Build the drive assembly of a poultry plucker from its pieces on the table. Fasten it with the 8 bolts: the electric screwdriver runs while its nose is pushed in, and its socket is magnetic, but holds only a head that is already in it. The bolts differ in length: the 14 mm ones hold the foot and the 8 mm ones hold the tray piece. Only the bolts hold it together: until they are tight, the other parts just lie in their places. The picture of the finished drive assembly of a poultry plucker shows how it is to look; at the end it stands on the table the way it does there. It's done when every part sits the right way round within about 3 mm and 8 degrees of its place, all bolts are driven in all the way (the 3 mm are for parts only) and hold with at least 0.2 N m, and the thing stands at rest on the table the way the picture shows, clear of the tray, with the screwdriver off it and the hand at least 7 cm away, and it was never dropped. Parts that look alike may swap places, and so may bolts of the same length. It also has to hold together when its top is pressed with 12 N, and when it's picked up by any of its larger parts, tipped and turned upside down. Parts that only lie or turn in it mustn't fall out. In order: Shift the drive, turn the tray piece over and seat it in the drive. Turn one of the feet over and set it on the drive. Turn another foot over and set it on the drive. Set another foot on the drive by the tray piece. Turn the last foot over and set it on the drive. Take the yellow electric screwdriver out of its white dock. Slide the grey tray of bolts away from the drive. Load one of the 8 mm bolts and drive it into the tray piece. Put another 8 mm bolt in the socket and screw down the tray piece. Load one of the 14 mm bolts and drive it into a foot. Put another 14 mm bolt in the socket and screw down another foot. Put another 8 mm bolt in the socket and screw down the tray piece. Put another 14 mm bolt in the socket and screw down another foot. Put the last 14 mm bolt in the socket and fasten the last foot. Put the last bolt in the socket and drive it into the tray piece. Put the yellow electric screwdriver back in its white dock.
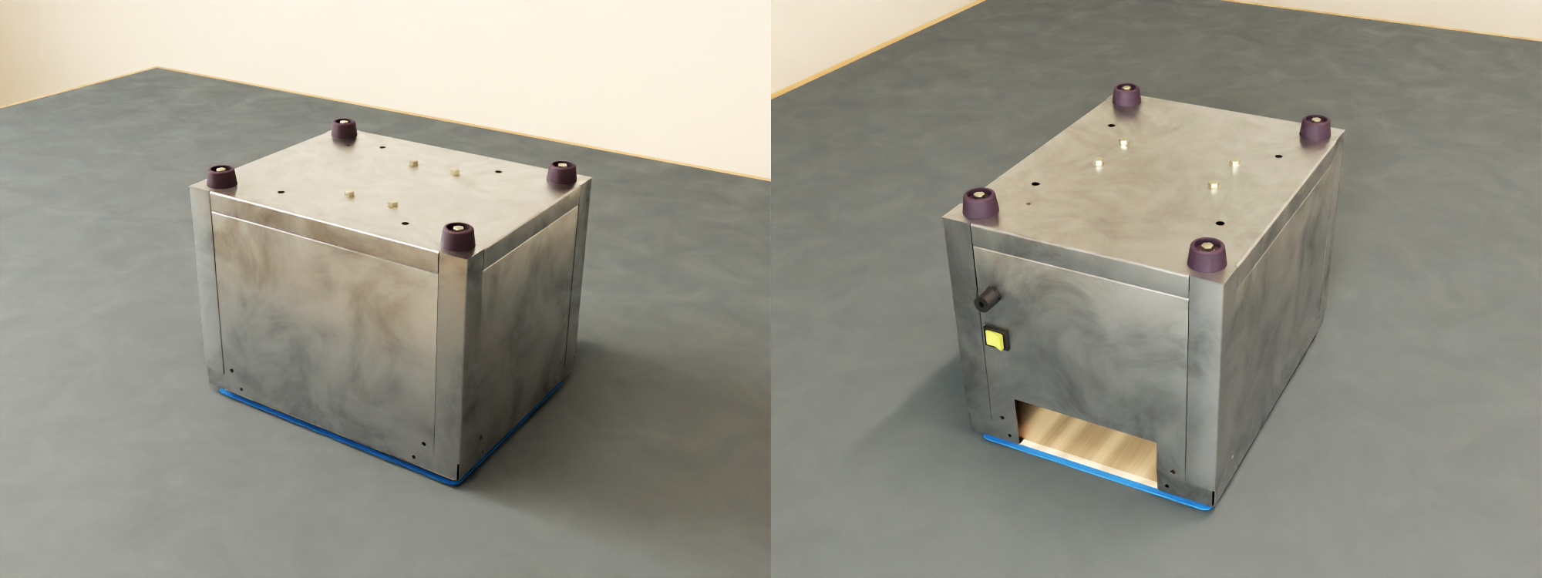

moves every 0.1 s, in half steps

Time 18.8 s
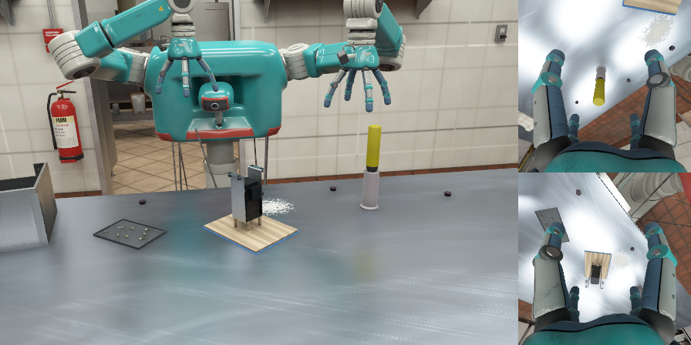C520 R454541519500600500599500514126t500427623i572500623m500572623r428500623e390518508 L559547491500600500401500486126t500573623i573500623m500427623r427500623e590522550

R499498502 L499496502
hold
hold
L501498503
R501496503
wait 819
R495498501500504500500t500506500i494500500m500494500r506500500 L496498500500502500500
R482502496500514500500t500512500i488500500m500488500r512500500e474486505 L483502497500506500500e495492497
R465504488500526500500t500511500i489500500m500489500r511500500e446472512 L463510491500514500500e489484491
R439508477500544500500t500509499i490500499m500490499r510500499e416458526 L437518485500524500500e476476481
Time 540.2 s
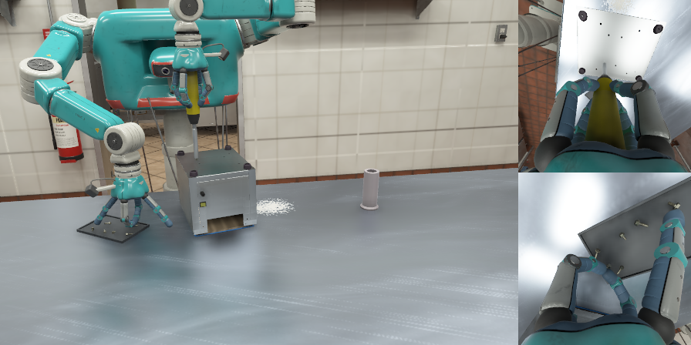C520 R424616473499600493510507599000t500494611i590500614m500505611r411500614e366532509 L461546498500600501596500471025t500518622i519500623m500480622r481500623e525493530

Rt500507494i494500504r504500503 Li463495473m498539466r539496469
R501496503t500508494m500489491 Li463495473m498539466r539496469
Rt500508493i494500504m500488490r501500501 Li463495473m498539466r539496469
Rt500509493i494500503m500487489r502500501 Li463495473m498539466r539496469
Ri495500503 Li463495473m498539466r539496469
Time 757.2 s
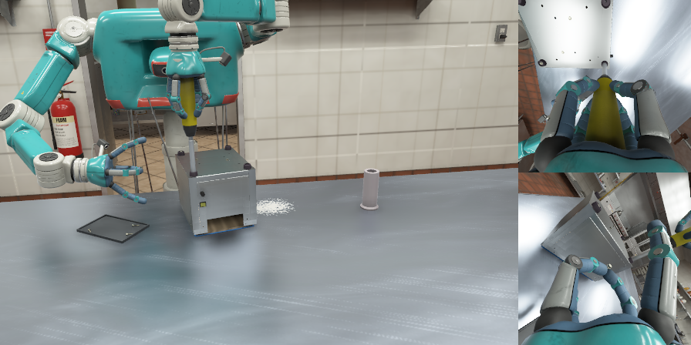C520 R428587490599508514515480403000t500495611i576500622m500506611r424500622e331563537 L464546470500600500592500460025t500519622i519500623m500480622r481500623e509495526

Lt498473483i464501473m493536474r539501469
Lt498473482i464501472m493536473r539501469
Lt498473482i464501472m493536473r539501469
Lt498473482i464501472m493536473r539501469
Lt498473483i464501473m493536474r539501470
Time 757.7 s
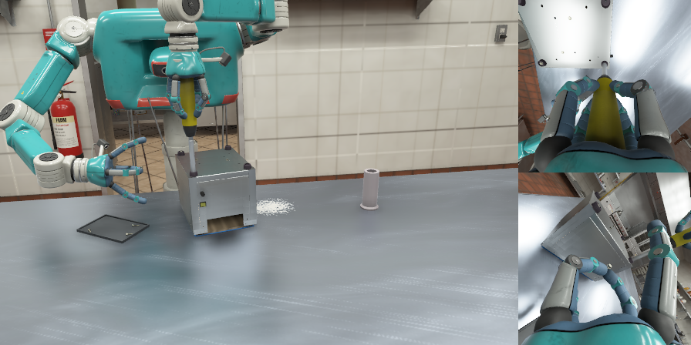C520 R428587490599508514515480403000t500495611i576500622m500506611r424500622e331563537 L464546469500600500591500460025t500519622i519500623m500480622r481500623e508495526

Lt498473483i464501473m493536474r539501470
Lt498473482i464501472m493536473r539501469
Lt498473482i464501472m493536473r539501469
L499500502t498473482i464501472m493536473r539501469
L499494502t498473483i464501473m493536474r539501470
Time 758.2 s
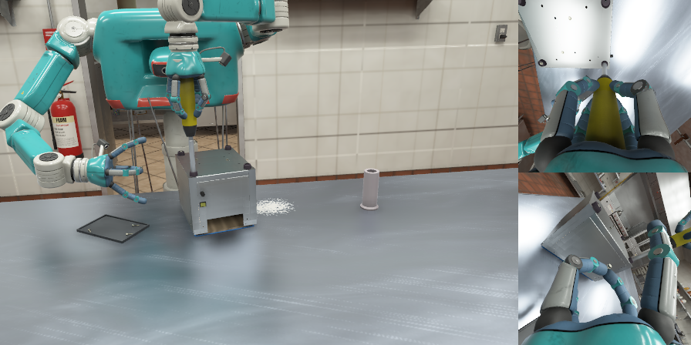C520 R428587490599508514515480403000t500495611i576500622m500506611r424500622e331563537 L464546470500600500591500460025t500519622i519500623m500480622r481500623e508495526

L499486502t498473483i464501473m493536474r539501470
L495476504t498473482i464501472m493536473r539501469
L488466509t498473482i464501472m493536473r539501469
Rm500486487 L480460514t498473482i464501472m493536473r539501468
L482472515t498473483i464501473m493536474r539501469
